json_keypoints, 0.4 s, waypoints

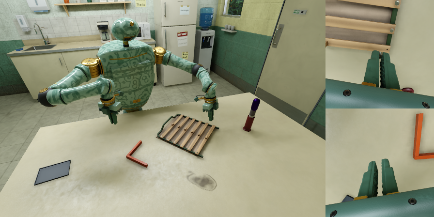R 430 -233 172, 0 0 -100, 77 64 0, 9. L 609 321 82, 18 7 -98, -34 94 1, 5. Base. Camera 1150 -319 692, -73 40 -55, 50 87 -3
{"right": {"points": [430.1, -233.3, 292.3, 418.6, -242.1, 172.3, 440.5, -223.8, 172.3]}, "left": {"points": [588.0, 312.1, 199.7, 605.1, 332.2, 81.9, 613.5, 308.9, 81.8]}, "base": [0.0, 0.0, 0.000]}

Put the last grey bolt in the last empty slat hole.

{"right": {"points": [430.0, -233.1, 292.1, 418.2, -242.1, 172.1, 440.7, -223.3, 172.0]}, "left": {"points": [599.1, 334.2, 175.6, 614.8, 355.8, 57.9, 625.6, 333.2, 57.9]}}
